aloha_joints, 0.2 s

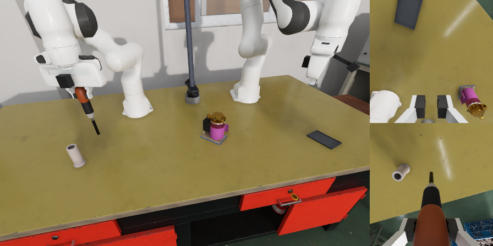R joints -119 61 116 140 -52 82 45, 460 -474 316, 2 1 -100, 34 94 2, 34. L joints -33 -18 31 142 12 54 -151, 500 371 291, 0 0 -100, 63 -78 0, 14. Camera 1067 -222 563, -82 12 -56, 18 98 -4
[-0.579, -0.317, 0.540, 2.476, 0.203, 0.948, -2.641, 0.18, -2.077, 1.068, 2.027, 2.446, -0.916, 1.423, 0.790, 0.43]

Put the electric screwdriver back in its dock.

[-0.579, -0.317, 0.541, 2.476, 0.202, 0.948, -2.640, 0.18, -2.136, 1.089, 2.010, 2.390, -0.937, 1.467, 0.686, 0.36]
